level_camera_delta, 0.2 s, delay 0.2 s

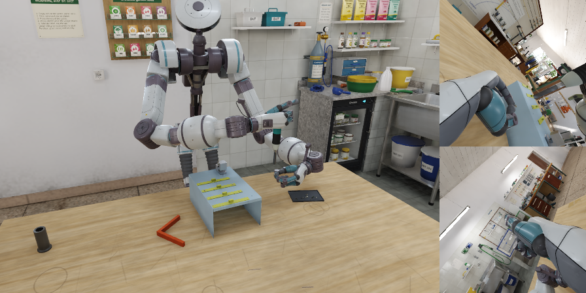R 288 337 1245, 61 -3 79, 79 -1 -62, 0, tips 86 116 98, 32 52 87, 7 52 86. L 237 618 1184, -100 8 -3, -5 -16 99, 0, tips 24 -49 133, 28 -65 136, 9 -54 88. Base. Camera 752, 0 37 93, 100 1 0

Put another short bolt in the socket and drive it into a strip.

R500493500499500501500t497501500i501502494m501503493 L520509510492509453500t501499499i500501500m500500500 B500500500
